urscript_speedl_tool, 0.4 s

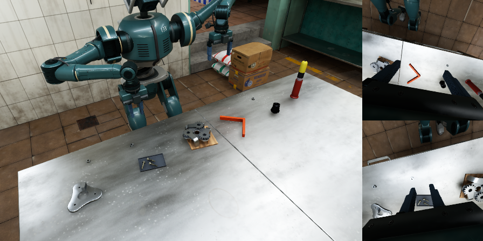R -217 637 875, 0 100 1, 87 -1 49, 34. L 181 507 1184, 0 100 0, 87 0 49, 110. Base. Camera 806, -2 62 79, 100 3 0

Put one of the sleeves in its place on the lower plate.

speedl(in_tool([-0.019, -0.102, 0.203, 0.00, 0.00, 0.00]), a=5) # right
rq_move(176) # right
speedl(in_tool([0.000, 0.000, 0.000, 0.00, 0.00, 0.00]), a=5) # left
rq_move(0) # left
set_base([0.000, 0.000, 0.000])
